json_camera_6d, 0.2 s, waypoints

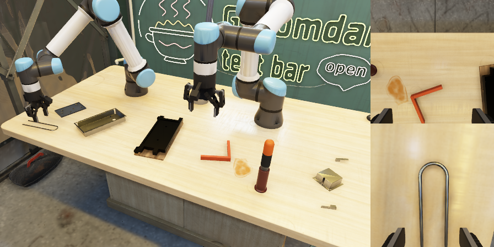R -739 -40 1443, 0 84 54, -31 51 -80, 62. L 65 -46 1006, 0 84 54, -90 -23 36, 85. Camera 811, 0 -84 -54
{"right": {"position": [-0.739, -0.040, 1.443], "rotation": [0.950, 0.169, -0.263, -0.313, 0.512, -0.800], "gripper": 0.062}, "left": {"position": [0.065, -0.046, 1.006], "rotation": [-0.426, 0.492, -0.759, -0.905, -0.229, 0.359], "gripper": 0.085}}

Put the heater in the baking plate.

{"right": {"position": [-0.741, -0.028, 1.449], "rotation": [0.951, 0.167, -0.259, -0.308, 0.513, -0.801], "gripper": 0.062}, "left": {"position": [0.065, -0.046, 1.006], "rotation": [-0.426, 0.492, -0.759, -0.905, -0.229, 0.359], "gripper": 0.085}}
